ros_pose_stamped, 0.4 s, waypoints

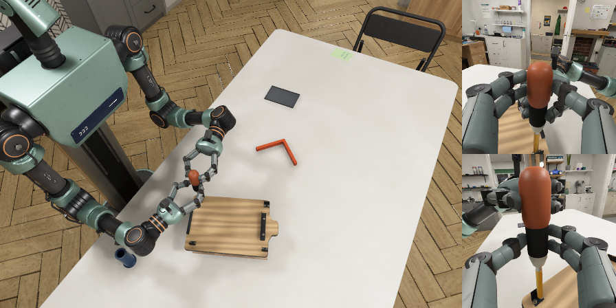R 497 -16 215, 19 98 2, 98 -19 0, 23, tips 0 -22 145, 12 18 146, -12 17 146. L 496 -4 266, 16 -99 -5, -99 -16 1, 27, tips 0 23 145, 12 -22 146, -12 -21 146. Base. Camera 869 -334 1088, -32 46 -83, 86 51 -5
right_pose: {position: {x: 0.4973, y: -0.0160, z: 0.2155}, orientation: {x: -0.541, y: -0.445, z: -0.550, w: 0.455}}
right_gripper: {position: 0.0225}
right_thumb: {thumb_x: 0.0000, thumb_y: -0.0222, thumb_z: 0.1447}
right_index: {index_x: 0.0115, index_y: 0.0177, index_z: 0.1461}
right_middle: {middle_x: -0.0115, middle_y: 0.0172, middle_z: 0.1462}
left_pose: {position: {x: 0.4964, y: -0.0037, z: 0.2664}, orientation: {x: 0.553, y: -0.468, z: 0.523, w: 0.450}}
left_gripper: {position: 0.0273}
left_thumb: {thumb_x: 0.0000, thumb_y: 0.0230, thumb_z: 0.1446}
left_index: {index_x: 0.0115, index_y: -0.0215, index_z: 0.1460}
left_middle: {middle_x: -0.0115, middle_y: -0.0213, middle_z: 0.1463}
base: {forward: 0.0000, left: 0.0000, turn_left: 0.000}

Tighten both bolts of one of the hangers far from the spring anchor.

right_pose: {position: {x: 0.4986, y: -0.0141, z: 0.2144}, orientation: {x: -0.540, y: -0.446, z: -0.550, w: 0.455}}
right_gripper: {position: 0.0079}
right_thumb: {thumb_x: 0.0000, thumb_y: 0.0101, thumb_z: 0.1284}
right_index: {index_x: 0.0115, index_y: -0.0083, index_z: 0.1342}
right_middle: {middle_x: -0.0115, middle_y: -0.0087, middle_z: 0.1342}
left_pose: {position: {x: 0.4978, y: -0.0008, z: 0.2663}, orientation: {x: 0.552, y: -0.469, z: 0.523, w: 0.450}}
left_gripper: {position: 0.0124}
left_thumb: {thumb_x: 0.0000, thumb_y: -0.0083, thumb_z: 0.1295}
left_index: {index_x: 0.0115, index_y: 0.0044, index_z: 0.1353}
left_middle: {middle_x: -0.0115, middle_y: 0.0064, middle_z: 0.1335}
base: {forward: 0.0001, left: 0.0001, turn_left: 0.000}
